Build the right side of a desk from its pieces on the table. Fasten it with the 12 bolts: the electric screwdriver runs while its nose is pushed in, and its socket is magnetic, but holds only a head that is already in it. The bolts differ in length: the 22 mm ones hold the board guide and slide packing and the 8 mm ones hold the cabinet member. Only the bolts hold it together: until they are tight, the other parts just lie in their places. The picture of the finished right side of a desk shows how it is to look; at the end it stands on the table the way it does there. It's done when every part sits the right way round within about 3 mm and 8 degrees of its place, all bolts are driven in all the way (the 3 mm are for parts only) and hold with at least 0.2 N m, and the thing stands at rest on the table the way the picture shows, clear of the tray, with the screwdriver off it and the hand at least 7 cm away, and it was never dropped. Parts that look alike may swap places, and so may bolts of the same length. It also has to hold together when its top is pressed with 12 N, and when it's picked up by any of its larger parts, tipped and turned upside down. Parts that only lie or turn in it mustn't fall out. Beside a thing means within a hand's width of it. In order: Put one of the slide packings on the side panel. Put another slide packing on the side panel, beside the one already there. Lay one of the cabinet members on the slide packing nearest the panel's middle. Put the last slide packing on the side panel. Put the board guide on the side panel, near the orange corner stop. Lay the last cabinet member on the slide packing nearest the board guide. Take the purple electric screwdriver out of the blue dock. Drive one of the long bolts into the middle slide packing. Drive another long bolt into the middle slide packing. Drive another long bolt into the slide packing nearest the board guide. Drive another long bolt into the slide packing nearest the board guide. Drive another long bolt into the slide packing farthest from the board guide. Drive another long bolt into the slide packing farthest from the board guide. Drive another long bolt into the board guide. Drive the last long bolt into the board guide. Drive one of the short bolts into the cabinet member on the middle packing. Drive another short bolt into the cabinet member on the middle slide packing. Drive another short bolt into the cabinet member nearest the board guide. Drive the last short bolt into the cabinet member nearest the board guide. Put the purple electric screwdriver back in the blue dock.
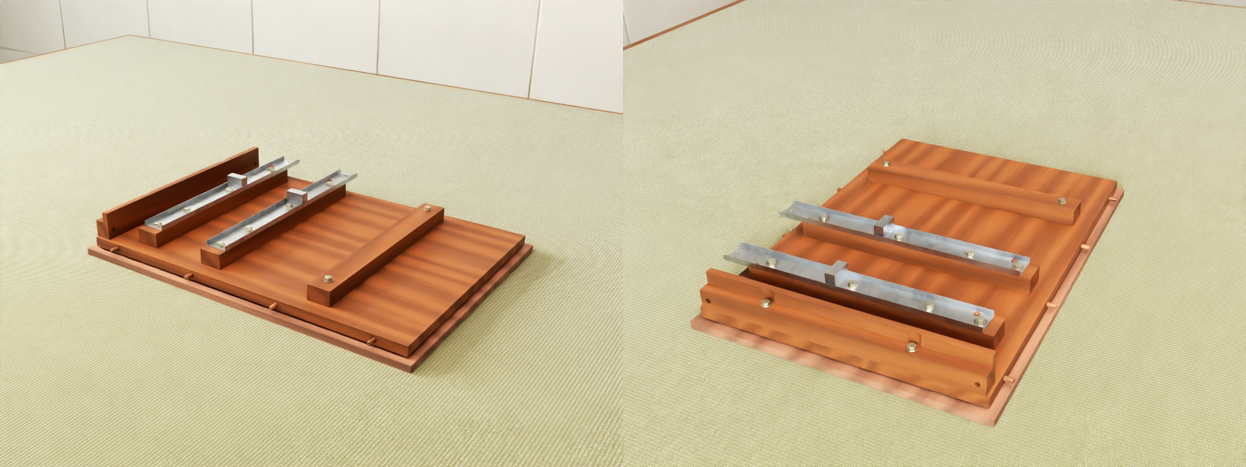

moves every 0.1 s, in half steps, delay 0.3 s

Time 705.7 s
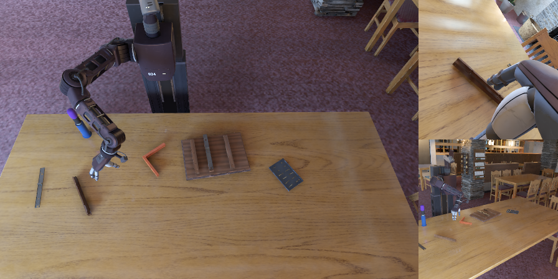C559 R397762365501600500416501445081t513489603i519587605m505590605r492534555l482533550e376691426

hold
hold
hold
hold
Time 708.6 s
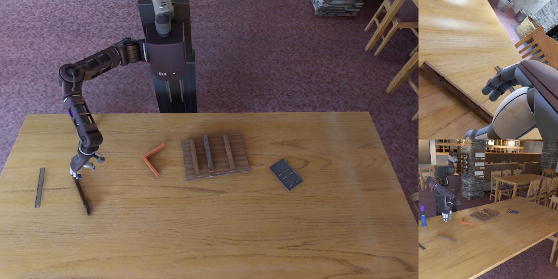C559 R369762364502600499416501446045t512509605i520567605m505567605r492534555l482533550e365694437

Rm500506501
hold
hold
hold
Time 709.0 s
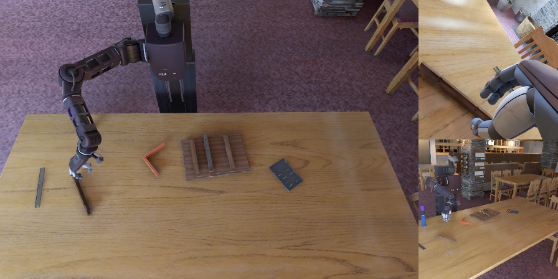C559 R369762364501600499416501446038t513515604i520565605m505566605r492534555l482533550e365694437

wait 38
R500502500t500501500m500499500
R494510496500500502500
R486524488t500503500i500499500
R478538480t500509499i500496499m500497499r500500499l500500499e502542490
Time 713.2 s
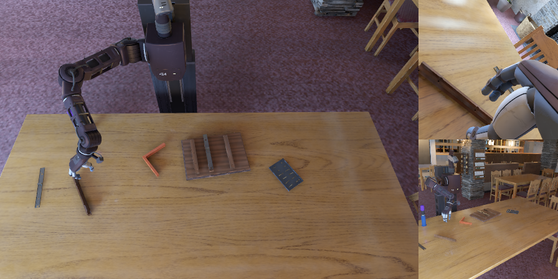C559 R369762364501600499416501446043t513511605i520567605m505568605r492534556l482533550e365694437

R470556472t501517497i500492499m500493498r500500497l501500498
R459572467t502527492i499486497m500486496e514576482
R457582463t502524492i499486498m500487497r500500497l501500498
R459586465i499489498m500490498l501500498
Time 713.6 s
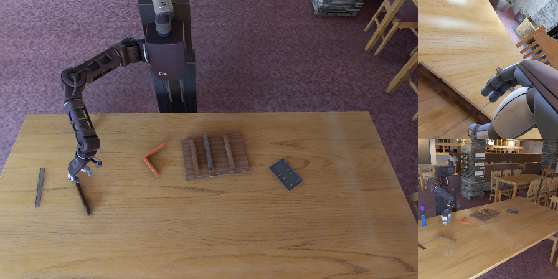C559 R364770360501600500416501446030t513521604i520563605m505564604r492534554l482533549e366701434

R468578470t498482506i501506502m500505503r500500502l500500502
R478568482m500508504r500500502
R488554490
R496538496m500502501r500500502
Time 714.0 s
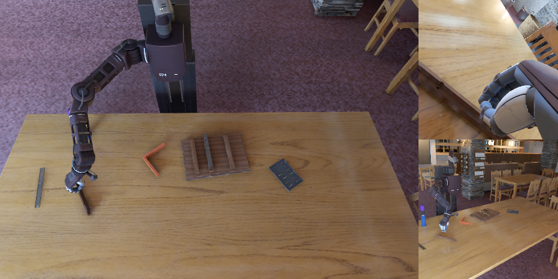C559 R356786353501600500416501446001t514538599i519551603m505552602r492534552l483533548e373716430

R500526500
R502514500
hold
hold
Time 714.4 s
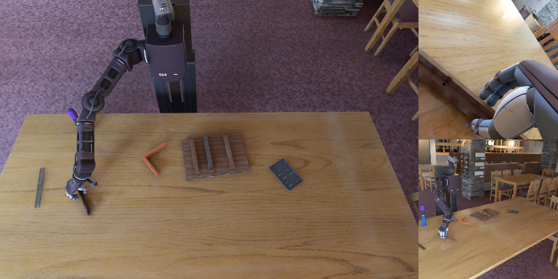C559 R355795351501600500416501446026t512521604i520559605m505559605r492533555l482533550e378725428

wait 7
R502500502
R502502502
R502504502
R502504502
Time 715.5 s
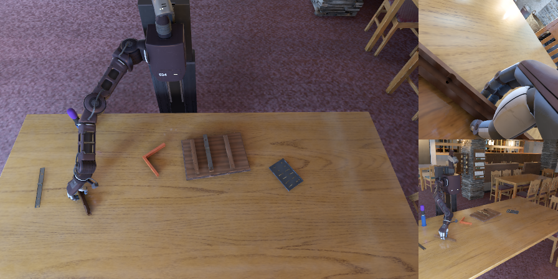C559 R355796351501600499416500446026t512520604i520559605m505559605r492534556l482533550e379726428

R502506502
R502498502
hold
Rt501499500
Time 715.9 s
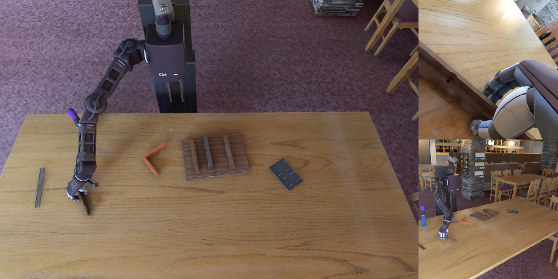C559 R355796351501600499416500446026t512520604i520559605m505559605r492534556l482533550e379726428

hold
hold
hold
hold
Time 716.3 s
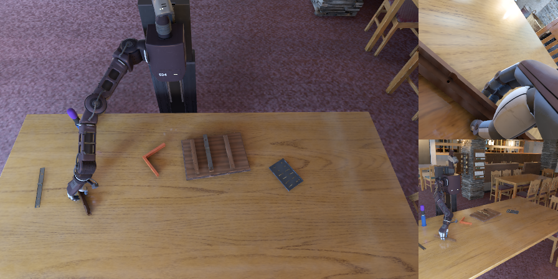C559 R355796351501600500416500446026t513520604i520559605m505559605r492534556l482533550e379726428

R502496502
R502494502t500504500i500496500m500495500
hold
Rt500504500m500495500
Rt500504500i500496500m500495500
Rm500495500
Rt499503500i500496500m500495500
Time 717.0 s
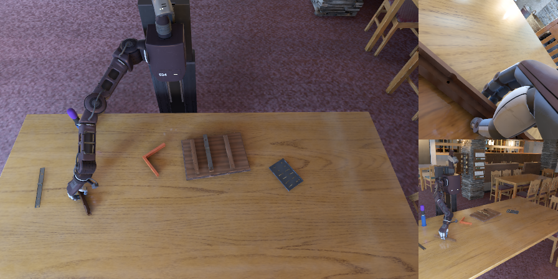C559 R355796351501600500416500446019t513523604i520555605m505554605r492534556l482533550e379726428

Rt499504500i500496500m500499499
Rt500499500i500496500m500500499
Rt500501500i500499500m500498499
Rt500505498m500496499r500500499l500500499
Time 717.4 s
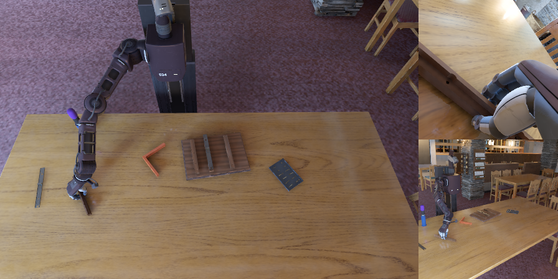C559 R355796351501600499416500446012t513526605i520551605m505550606r492534556l482533550e379726428

Rt500506498r500500498l500500498
Rr500500497
Ri499498499l500500498
Rt500505499r500500498
Rr500501498l500501498
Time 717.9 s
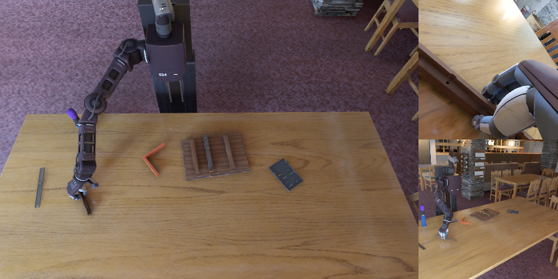C559 R355796351501600499416500446011t513526604i520551605m506550605r492533554l482533549e379726428

Ri500499500
hold
hold
hold
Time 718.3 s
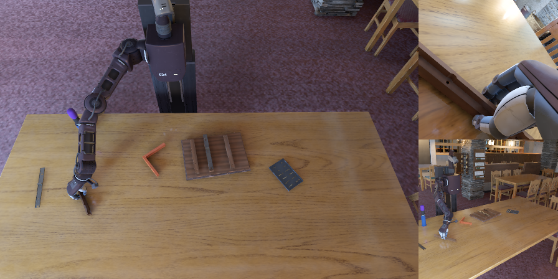C559 R355796351501600500416500446011t513526604i519550605m506550605r492534551l482534547e379726428

hold
R502494504
R502488502
R500472502
R500458502
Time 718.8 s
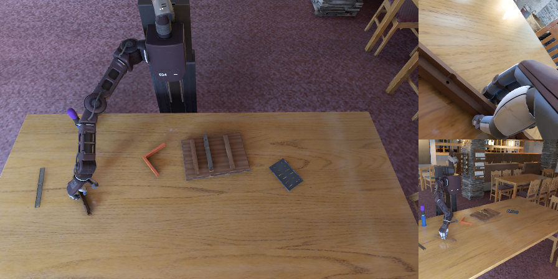C559 R355796351501600500416500446011t513526604i520551605m506550605r492534551l482534546e379726428

R500444502t501504499
R502438502
R502448504t500504499
R502462504i500498499
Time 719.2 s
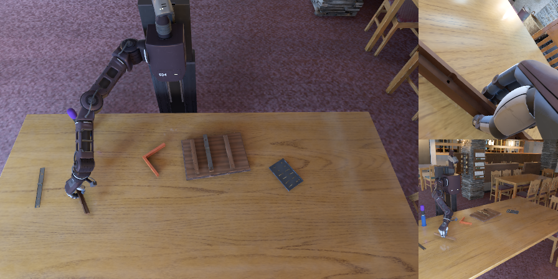C559 R354789351501600499416500446011t513526604i520551605m506550605r492534551l482534546e375720429

hold
R502492502
Rm499496499
hold
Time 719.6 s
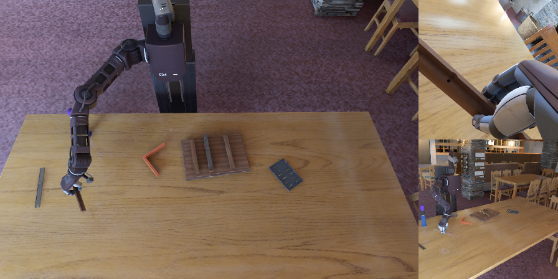C559 R354781351501600499416500446011t513526604i520550605m506550605r492534551l482534546e372715430

hold
B500501500
B496508500
B491520500
